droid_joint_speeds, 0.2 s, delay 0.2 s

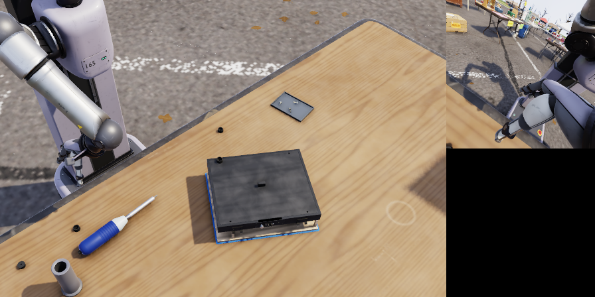R joints 141 19 14 104 -35 -87 -147, 371 -243 863, 0 -38 -92, -100 -1 0, 81, tips 13 -10 103, 17 86 105, 3 90 105, -11 90 102. Torso joints 647. Base. Camera 1143 -430 1788, -48 43 -77, 66 75 1

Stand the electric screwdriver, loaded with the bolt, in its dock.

[0.01, 0.15, 0.06, 0.01, -0.16, 0.18, 0.66, 0.00, 0.000, 0.000, 0.000, 0.000, 0.000, 0.000, 0.000, 0.000, 0.000, 0.000, 0.000, 0.000, 0.003, 0.000, 0.000, 0.00]
